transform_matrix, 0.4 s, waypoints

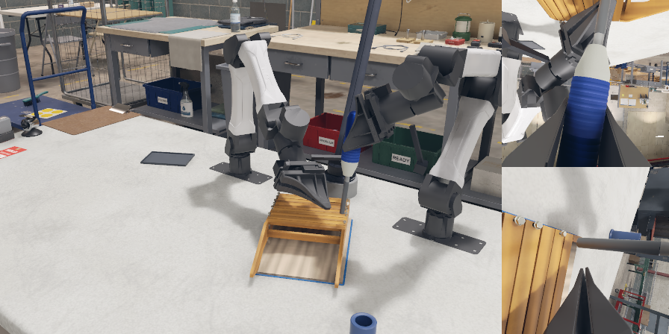R 266 125 106, 52 69 -50, 17 49 86, 3. L 237 160 240, 24 -87 -44, 97 22 10, 37. Camera 1151 657 618, -71 -59 -38, -64 77 -2
right matrix: -0.838 0.166 0.520 0.266 0.528 0.491 0.693 0.125 -0.141 0.855 -0.499 0.106; gripper: 0.003
left matrix: -0.006 0.970 0.242 0.237 0.449 0.219 -0.866 0.160 -0.893 0.104 -0.437 0.240; gripper: 0.037

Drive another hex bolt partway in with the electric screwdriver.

right matrix: -0.841 0.159 0.517 0.260 0.521 0.490 0.699 0.121 -0.142 0.857 -0.495 0.106
left matrix: 0.049 0.982 0.181 0.217 0.443 0.141 -0.885 0.147 -0.895 0.123 -0.428 0.245; gripper: 0.027
